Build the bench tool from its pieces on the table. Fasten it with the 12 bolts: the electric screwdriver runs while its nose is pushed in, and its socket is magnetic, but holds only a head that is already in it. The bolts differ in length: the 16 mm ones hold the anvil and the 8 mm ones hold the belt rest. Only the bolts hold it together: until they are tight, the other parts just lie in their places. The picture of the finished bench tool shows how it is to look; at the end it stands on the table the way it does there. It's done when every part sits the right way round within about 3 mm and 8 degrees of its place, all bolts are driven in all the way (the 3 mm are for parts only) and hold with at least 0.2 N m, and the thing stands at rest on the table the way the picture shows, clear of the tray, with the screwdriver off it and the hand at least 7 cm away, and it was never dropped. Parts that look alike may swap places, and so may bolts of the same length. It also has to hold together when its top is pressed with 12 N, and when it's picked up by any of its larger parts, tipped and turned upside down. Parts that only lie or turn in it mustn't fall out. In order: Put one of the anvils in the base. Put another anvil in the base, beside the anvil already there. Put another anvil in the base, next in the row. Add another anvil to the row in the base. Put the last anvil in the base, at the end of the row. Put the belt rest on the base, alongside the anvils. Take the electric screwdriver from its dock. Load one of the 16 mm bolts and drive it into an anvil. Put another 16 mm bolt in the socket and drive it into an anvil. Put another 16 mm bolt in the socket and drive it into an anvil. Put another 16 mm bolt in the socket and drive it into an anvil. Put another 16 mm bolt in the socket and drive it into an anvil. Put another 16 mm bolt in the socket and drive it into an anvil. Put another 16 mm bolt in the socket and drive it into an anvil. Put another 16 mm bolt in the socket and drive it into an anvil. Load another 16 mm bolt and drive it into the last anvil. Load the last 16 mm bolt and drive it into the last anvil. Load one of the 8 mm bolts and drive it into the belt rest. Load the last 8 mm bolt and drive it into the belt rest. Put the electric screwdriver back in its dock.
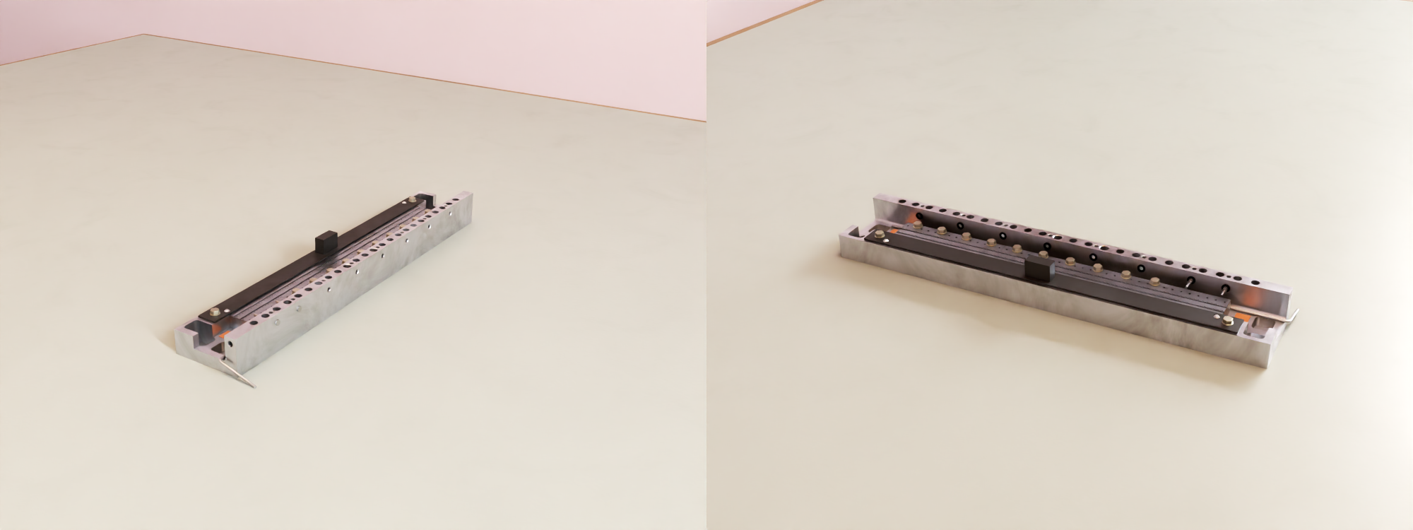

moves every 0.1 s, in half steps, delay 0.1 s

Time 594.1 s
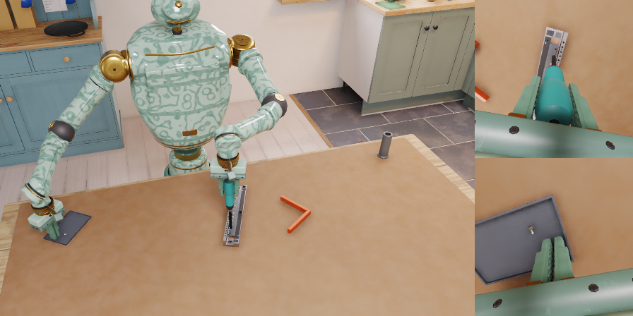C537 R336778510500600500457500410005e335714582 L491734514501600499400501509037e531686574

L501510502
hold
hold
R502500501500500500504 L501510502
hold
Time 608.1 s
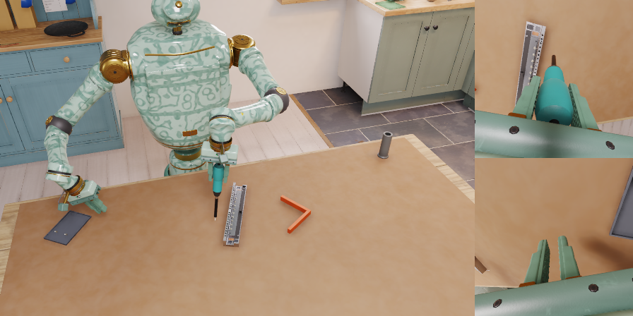C537 R375763527542590511409541506014e330712590 L484720514493600498401493509037e531678572

R433500472472434521500 L521532483
R433502472476434521500e503500488 L505534495499500498500
R433506472478432521504 L500522500
R432506474479430523500 L497510503
R434506476483432525500
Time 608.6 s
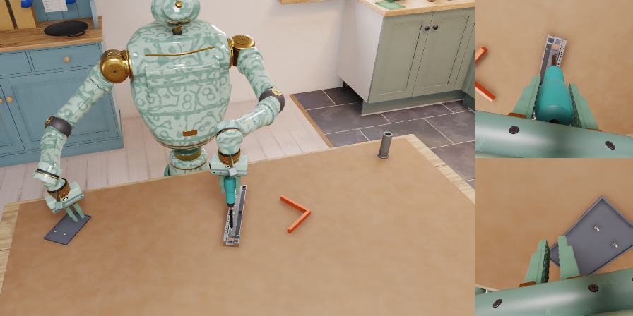C537 R356764519519598505420519442014e331712587 L492727509500600499400500509037e528680571

R441514480488440522500 L499496502
R453524483491450518500e513512497
R473530491495470511500
R490526497 L499498502
R500516500499500502503
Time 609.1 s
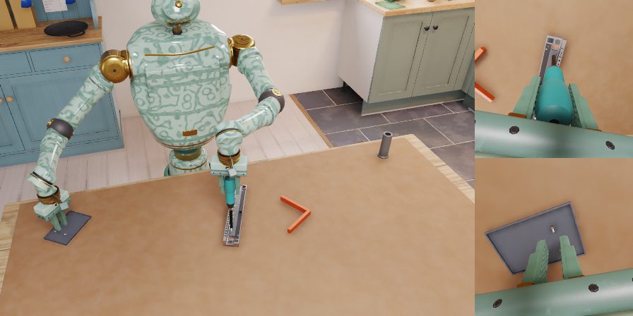C537 R342769513501600500457501410018e333713585 L491727509500600499400500509037e528680571

hold
R501500502500500500495
hold
hold
hold
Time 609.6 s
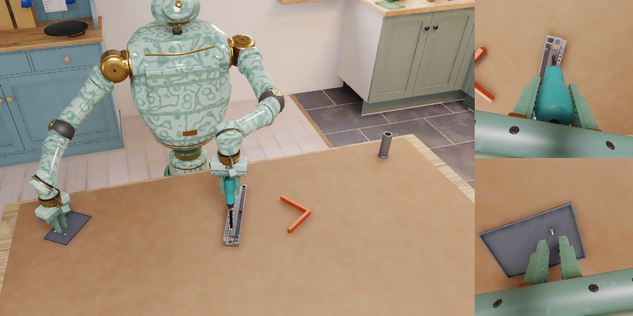C537 R342772513500600500457500410016e334714585 L491727509500600499400500509037e528680572

hold
hold
hold
hold
hold
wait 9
